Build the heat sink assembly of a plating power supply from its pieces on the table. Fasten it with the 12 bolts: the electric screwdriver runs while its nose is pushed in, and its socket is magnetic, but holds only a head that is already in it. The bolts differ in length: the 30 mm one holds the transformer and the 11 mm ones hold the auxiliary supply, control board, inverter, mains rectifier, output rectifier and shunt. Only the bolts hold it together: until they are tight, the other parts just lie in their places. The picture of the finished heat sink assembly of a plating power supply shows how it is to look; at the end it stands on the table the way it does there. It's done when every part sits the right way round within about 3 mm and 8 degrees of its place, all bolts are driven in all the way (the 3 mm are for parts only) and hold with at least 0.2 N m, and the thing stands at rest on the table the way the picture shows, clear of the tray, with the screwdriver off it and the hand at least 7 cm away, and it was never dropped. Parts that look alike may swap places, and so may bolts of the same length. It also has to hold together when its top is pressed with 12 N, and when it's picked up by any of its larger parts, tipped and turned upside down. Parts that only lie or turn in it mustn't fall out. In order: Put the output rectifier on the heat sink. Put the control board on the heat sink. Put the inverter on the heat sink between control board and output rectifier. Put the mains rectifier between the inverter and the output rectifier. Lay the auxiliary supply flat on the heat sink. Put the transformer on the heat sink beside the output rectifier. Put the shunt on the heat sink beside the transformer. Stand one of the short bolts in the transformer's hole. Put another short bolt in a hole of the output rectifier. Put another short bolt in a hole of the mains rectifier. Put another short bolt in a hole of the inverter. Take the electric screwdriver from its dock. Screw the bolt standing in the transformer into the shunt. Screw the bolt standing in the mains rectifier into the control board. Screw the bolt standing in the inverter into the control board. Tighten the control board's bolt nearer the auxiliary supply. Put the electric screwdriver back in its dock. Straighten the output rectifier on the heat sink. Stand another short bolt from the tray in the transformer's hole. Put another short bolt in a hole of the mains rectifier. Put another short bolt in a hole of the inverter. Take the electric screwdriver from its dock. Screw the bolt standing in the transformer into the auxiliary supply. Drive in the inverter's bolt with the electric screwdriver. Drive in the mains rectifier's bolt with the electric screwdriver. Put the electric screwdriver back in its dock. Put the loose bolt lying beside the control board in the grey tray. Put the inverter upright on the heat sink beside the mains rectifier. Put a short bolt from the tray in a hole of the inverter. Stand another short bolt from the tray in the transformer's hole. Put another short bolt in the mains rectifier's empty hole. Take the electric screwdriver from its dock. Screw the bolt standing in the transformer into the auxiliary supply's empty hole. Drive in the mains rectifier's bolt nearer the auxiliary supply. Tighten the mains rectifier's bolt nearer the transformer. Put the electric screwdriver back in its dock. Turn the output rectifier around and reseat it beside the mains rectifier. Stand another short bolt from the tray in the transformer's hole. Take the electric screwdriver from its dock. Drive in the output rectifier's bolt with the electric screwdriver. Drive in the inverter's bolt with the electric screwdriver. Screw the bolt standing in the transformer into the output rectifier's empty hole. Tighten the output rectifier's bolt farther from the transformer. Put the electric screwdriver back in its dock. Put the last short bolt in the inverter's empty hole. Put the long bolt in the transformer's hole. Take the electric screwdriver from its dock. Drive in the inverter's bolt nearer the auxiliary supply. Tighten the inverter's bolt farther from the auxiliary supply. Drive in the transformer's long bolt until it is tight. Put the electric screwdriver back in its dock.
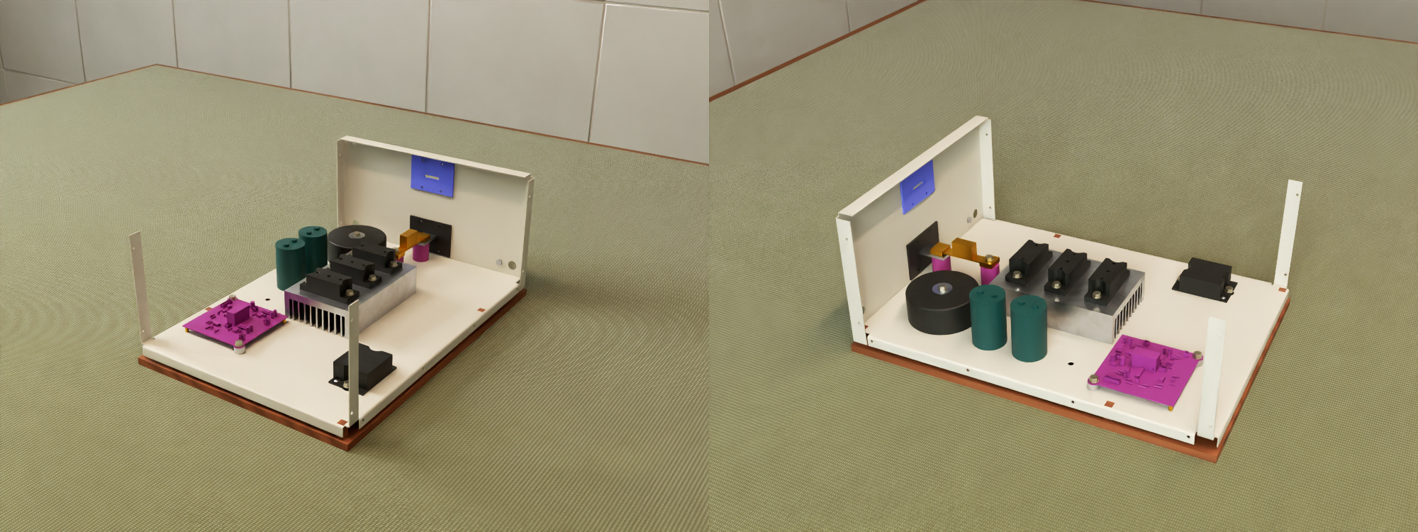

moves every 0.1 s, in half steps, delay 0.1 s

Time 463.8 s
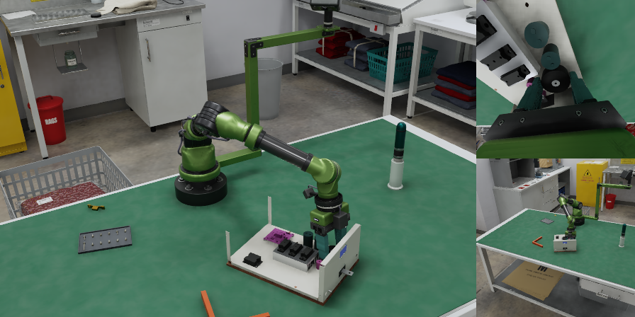C527 R553715535509599488577500564054e480632567

R500502500
hold
R500502500
hold
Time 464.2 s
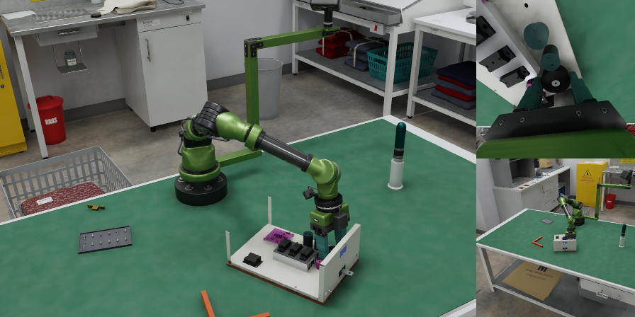C527 R553716535509599488577500564054e480632567

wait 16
R498500499
hold
R500500500
hold
hold
hold
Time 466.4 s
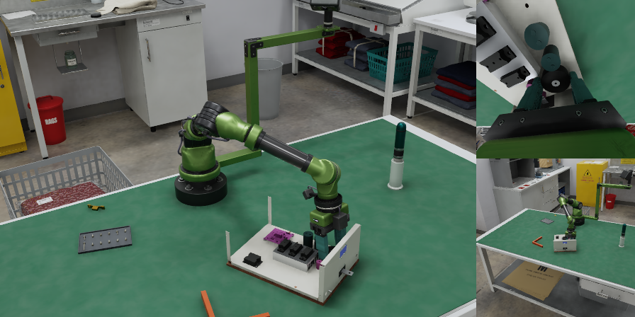C527 R553716535509599488577500564054e480632567

Re511482514
hold
R500500500498498499509
hold
R500500500500500500514
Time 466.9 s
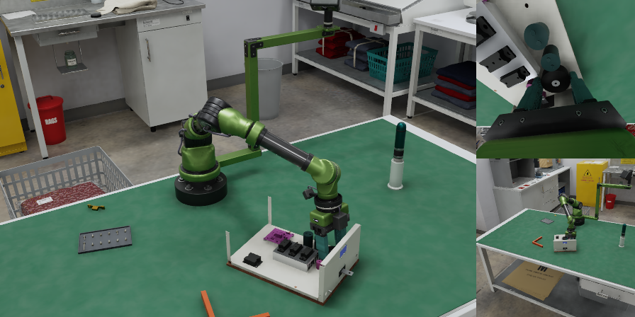C527 R553716535509599488577500564054e482629569

R500500500500500500507
R500500500500500500497
hold
hold
